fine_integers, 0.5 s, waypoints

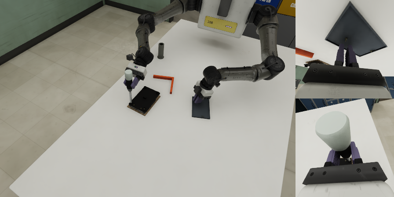R 822 -235 169, 91 3 -41, 3 -100 1, 31. L 630 78 37, 19 -18 -97, 66 76 -1, 9. Base. Camera 1404 203 865, -58 -33 -74, -50 87 0
82203,-23484,16943,-26243,-507,-17007,3099,63010,7775,3655,10116,27108,-1421,867,0,0,0

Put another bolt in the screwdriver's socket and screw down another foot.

82104,-23311,18743,-26227,-502,-17030,48,63010,7775,2655,10120,27111,-1422,933,5,2,-1
